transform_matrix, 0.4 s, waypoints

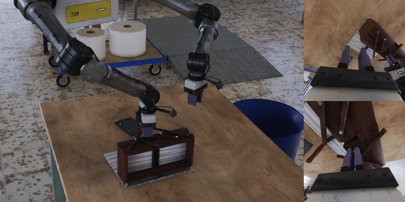R 468 37 186, 0 1 -100, 89 -46 -1, 6. L 490 258 278, 0 0 -100, 28 -96 0, 26. Base. Camera 1778 -906 1174, -71 52 -46, 58 81 2
right matrix: 0.461 0.887 -0.005 0.468 0.887 -0.461 0.006 0.037 0.003 -0.007 -1.000 0.186; gripper: 0.006
left matrix: 0.961 0.278 -0.004 0.490 0.278 -0.961 0.001 0.258 -0.004 -0.002 -1.000 0.278; gripper: 0.026
base: 0.000 0.000 0.000

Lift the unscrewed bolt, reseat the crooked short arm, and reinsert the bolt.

right matrix: 0.461 0.887 -0.005 0.468 0.887 -0.461 0.006 0.033 0.003 -0.007 -1.000 0.215; gripper: 0.000
left matrix: 0.961 0.278 -0.004 0.490 0.278 -0.961 0.001 0.258 -0.004 -0.002 -1.000 0.279
